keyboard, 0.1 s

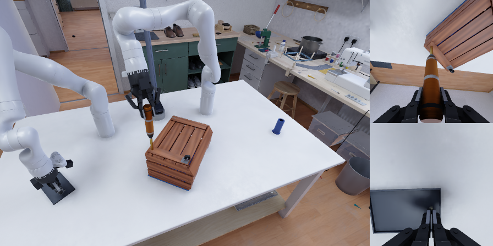R -521 767 450, 2 100 1, 77 -1 -64, 2. L -127 432 577, 23 87 -43, 88 1 48, 31. Camera 807, 2 64 77, 100 -3 0

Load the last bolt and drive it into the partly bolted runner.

R> d15 r8 w6 i2 e1 l4 x1 L> x30
